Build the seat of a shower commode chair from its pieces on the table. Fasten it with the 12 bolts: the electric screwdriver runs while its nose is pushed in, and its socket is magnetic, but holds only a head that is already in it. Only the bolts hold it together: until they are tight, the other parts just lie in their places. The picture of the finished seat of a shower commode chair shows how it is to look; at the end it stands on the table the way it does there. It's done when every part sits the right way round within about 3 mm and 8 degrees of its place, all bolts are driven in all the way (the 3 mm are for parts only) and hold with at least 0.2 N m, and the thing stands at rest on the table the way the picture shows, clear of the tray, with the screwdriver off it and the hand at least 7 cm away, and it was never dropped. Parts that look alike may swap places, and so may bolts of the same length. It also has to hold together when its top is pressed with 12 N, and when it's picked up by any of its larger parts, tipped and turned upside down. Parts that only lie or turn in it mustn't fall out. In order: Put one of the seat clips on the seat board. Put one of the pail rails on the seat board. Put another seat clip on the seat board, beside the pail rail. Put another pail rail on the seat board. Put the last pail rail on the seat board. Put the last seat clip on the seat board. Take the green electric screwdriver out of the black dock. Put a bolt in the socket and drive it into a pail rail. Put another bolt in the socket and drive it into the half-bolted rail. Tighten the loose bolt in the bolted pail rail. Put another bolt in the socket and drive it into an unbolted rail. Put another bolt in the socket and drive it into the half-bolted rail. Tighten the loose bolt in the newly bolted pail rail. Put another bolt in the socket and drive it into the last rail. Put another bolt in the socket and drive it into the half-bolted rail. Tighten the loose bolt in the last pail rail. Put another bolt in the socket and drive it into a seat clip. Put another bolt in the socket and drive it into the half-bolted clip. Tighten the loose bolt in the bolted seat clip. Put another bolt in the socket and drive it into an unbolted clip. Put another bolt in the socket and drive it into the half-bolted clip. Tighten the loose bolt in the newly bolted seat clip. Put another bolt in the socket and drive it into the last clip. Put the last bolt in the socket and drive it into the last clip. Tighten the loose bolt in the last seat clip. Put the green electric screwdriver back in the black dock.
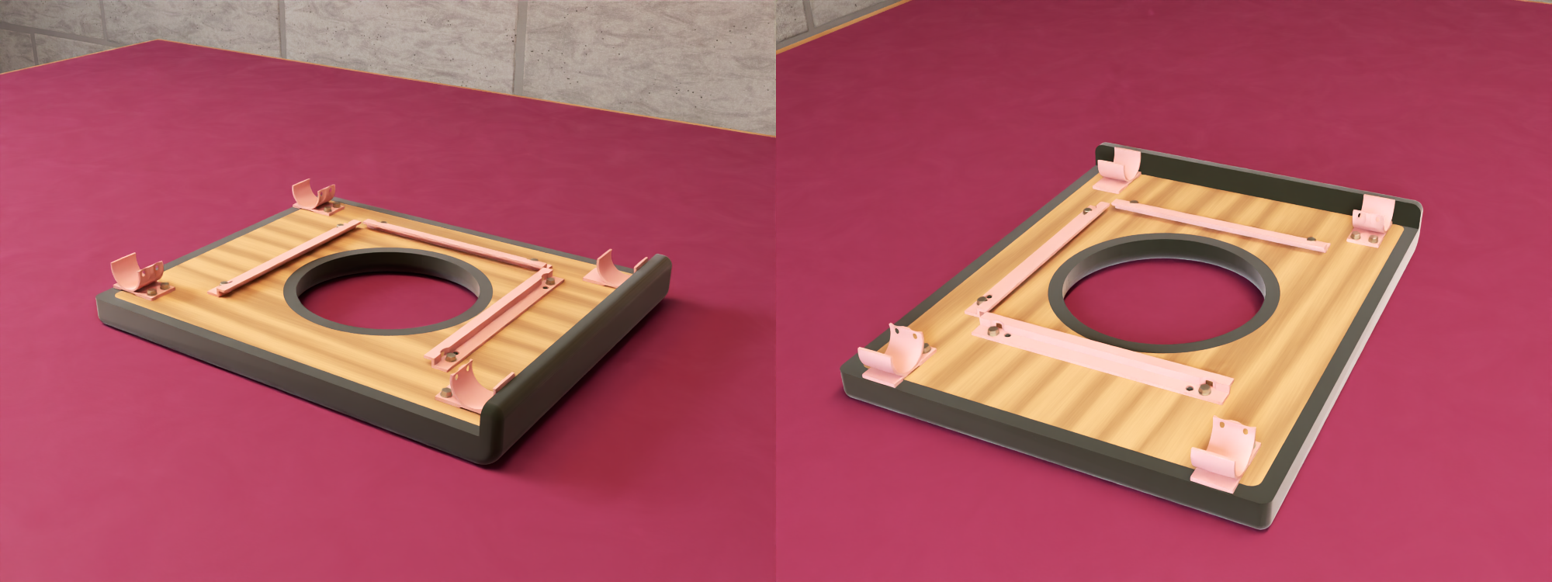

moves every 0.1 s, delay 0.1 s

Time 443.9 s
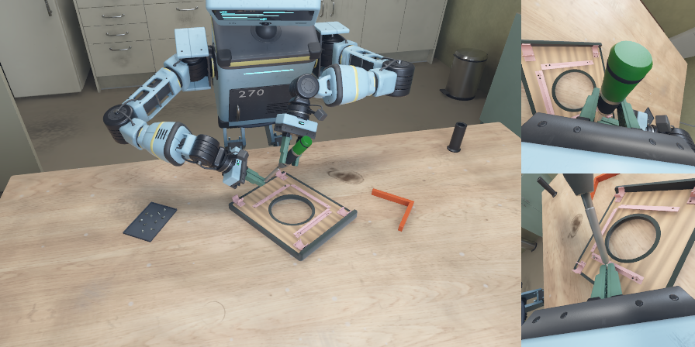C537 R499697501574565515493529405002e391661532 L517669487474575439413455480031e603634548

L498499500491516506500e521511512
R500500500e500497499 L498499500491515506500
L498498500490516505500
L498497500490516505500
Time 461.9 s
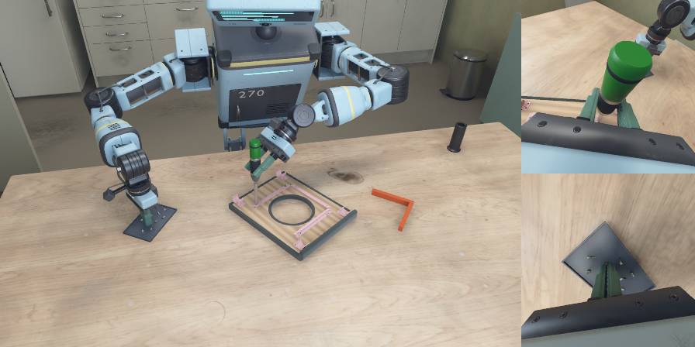C537 R412717479500600499434501575002e374653546 L490679491433557452442500581031e598637545

hold
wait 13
L499500501
L499501502
hold
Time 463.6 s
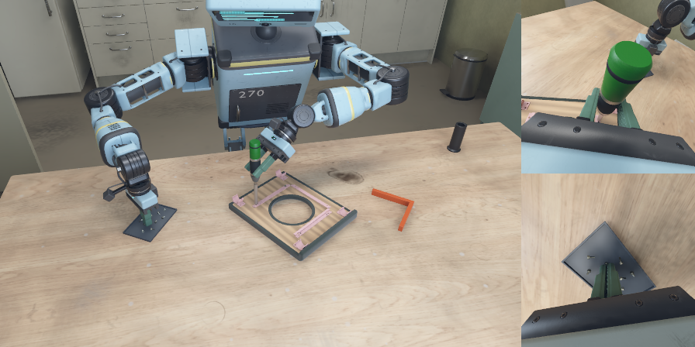C537 R412717479500600499434501575002e374653546 L490680492433557452442500581031e598638545

L500501500
L499501500
L499501500
hold
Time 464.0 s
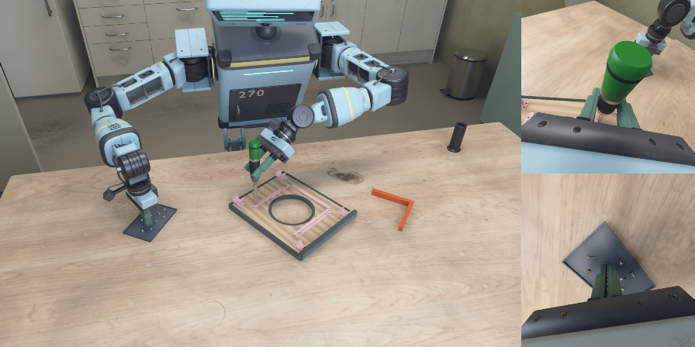C537 R412717479500600499434501575002e374653546 L490680492433557452442500581031e598638545

L500501500500500500500
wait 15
L501501499
L502501498
hold
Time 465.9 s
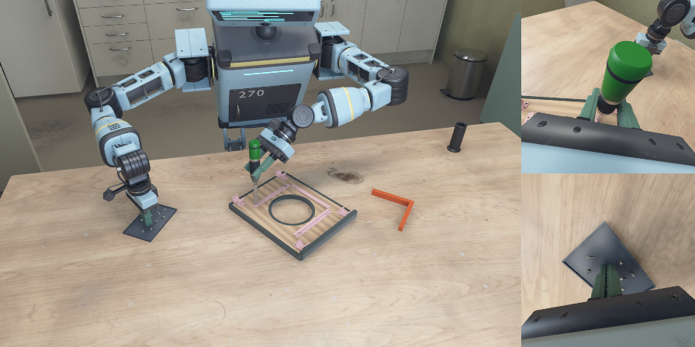C537 R412717479500600499434501575002e374653546 L490680491433557452442500582031e598638545

L501501498
hold
L500500500
L499500501
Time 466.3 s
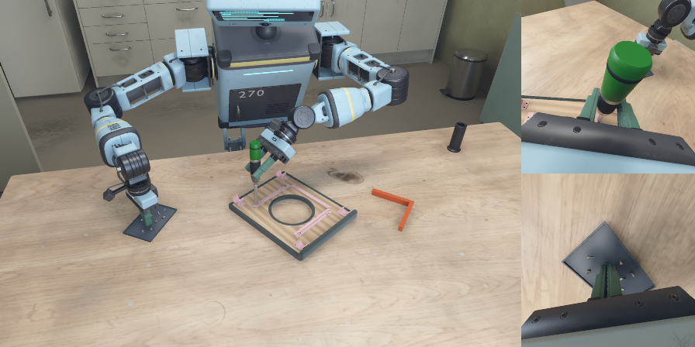C537 R412717479500600499434501575002e374653546 L490680491433557452442500581031e599638545

hold
hold
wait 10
R501497500
R501491500 L500501500
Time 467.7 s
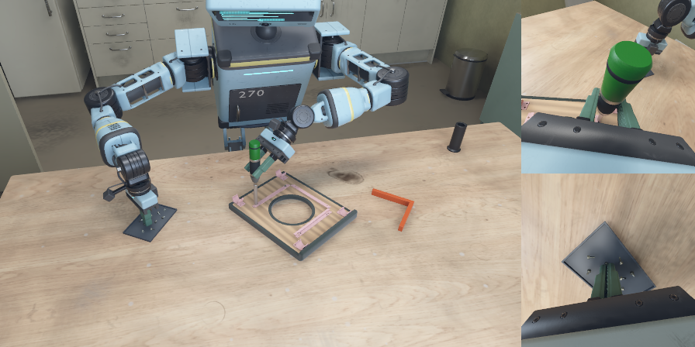C537 R412717479500600499434501575002e374653546 L490680491433557452442500581031e598638545

R501481499500501499500 L500503500
R502474497500504499500 L500504500
R512477494502512498500 L500506500
R524486490503522495500 L500507500
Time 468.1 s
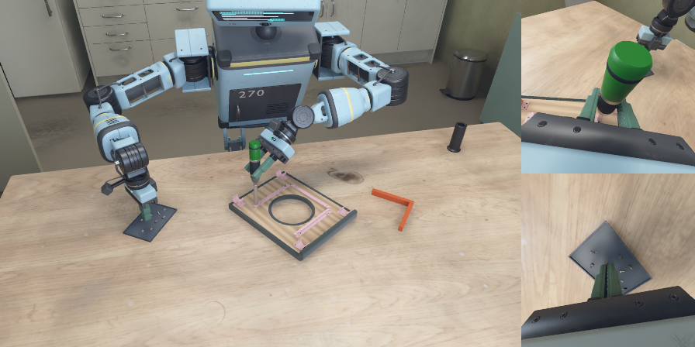C537 R414707478502600500441501581002e375651544 L490680491433557452442500581031e598639545

R534494487505530494500
R539497485506535493500e523503478
R541499484507536494500
R540499484508537494500
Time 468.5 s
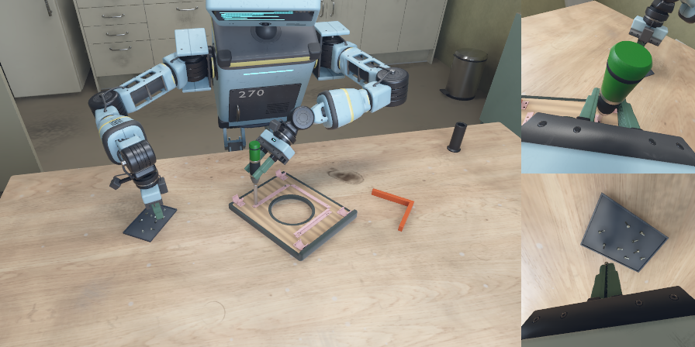C537 R428705473512599504479498598002e384652535 L490681491433556452442500581031e598638545

R539500485510537494500 L500506500
R539498485510537495500
R539499487512536496500
R538499488513536496500e525502484 L500505500
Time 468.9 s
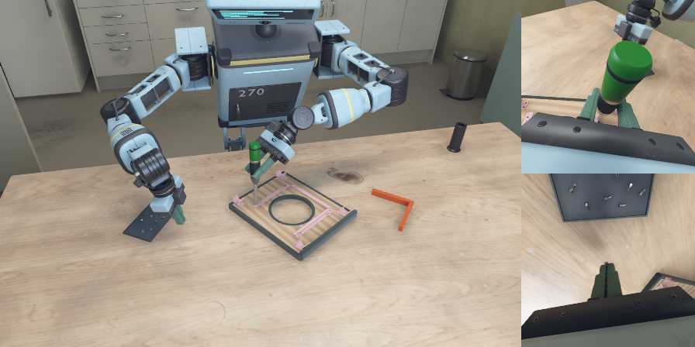C537 R445705467523597510533483593002e396655527 L490681491433556452442500581031e598639545

R537499490514535496500 L500506500
R538498493514535497500 L500506500
R539497495516535497500
R539499496517534498500
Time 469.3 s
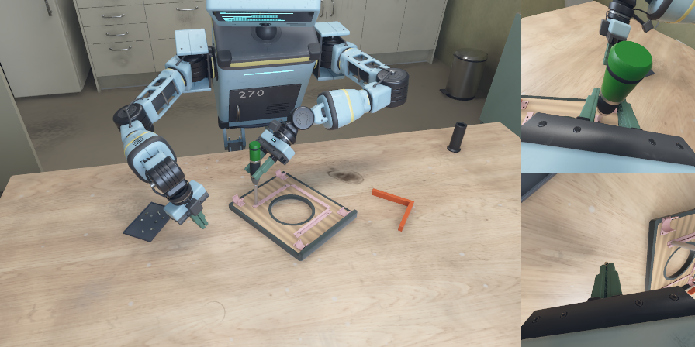C537 R464704463536592516576461553002e407657522 L490681492433556452442500581031e598640545

R539499498518533498500
R540499500519533498500e522502494
R540498503520533499500
R541497505521532500500
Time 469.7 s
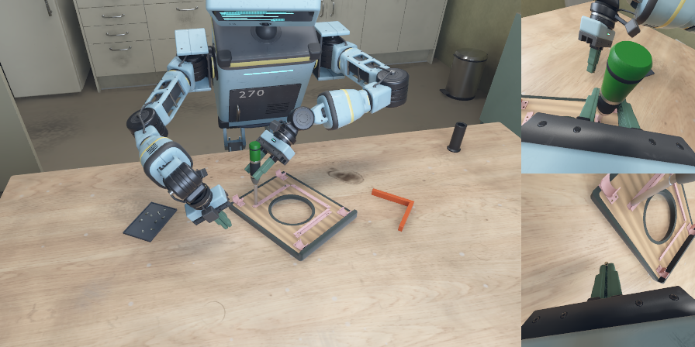C537 R481703463548586521588452498002e417658519 L490681491433556452442500581031e598639545

R541498508523531500500 L500506500
R541498509524530500500 L500506500
R541498509524530500500
R541497509525529501500e516503498
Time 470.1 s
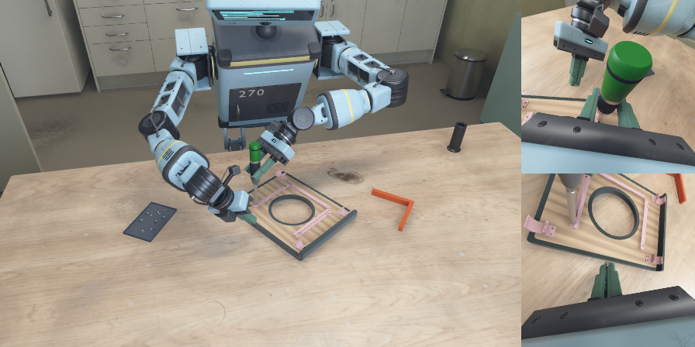C537 R497702467556579526578460451002e425661518 L490681492433556452442500581031e598640545

R540497510526528501500 L500506500
R540497510526527502500
R535503509522522502500
R528510507517516501500
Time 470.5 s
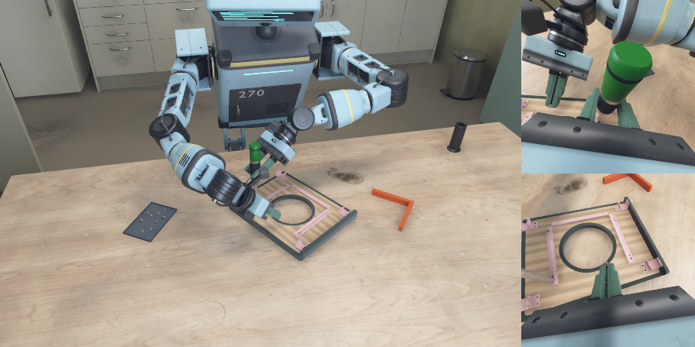C537 R514701471566570529550488414002e433663517 L490682492433556452442500581031e599640545

R519517504511509500500
R511519502504504500500
R505516501
R502511500
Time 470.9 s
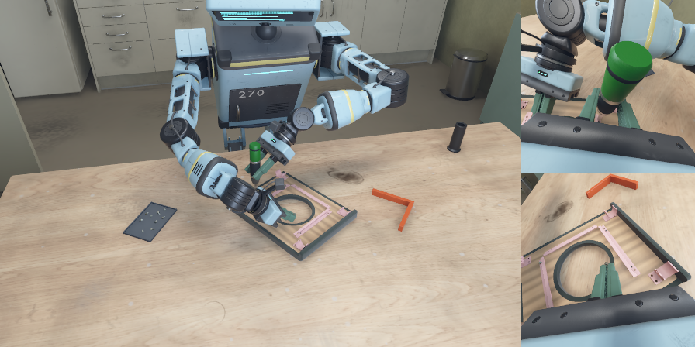C537 R522709473569566530540500408002e438667518 L490682492433556452442500581031e599640545

R501507500
R500507500
R500506500
R500504500
